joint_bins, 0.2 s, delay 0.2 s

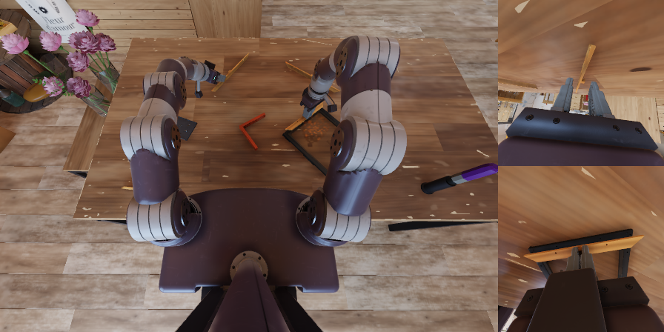R joints 7 38 30 73 -1 40 -46, 514 -248 56, -1 -1 -100, 64 -77 0, 7. L joints 4 62 28 37 63 30 -90, 725 136 56, 58 -41 -71, 58 82 0, 31. Torso joints 652. Base. Head 0 68. Camera 1 0 743, 37 0 -93, 0 -100 0

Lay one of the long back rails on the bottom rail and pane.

127 131 130 128 125 123 132 0 128 128 128 128 128 128 128 85 128 128 128 128 128 128
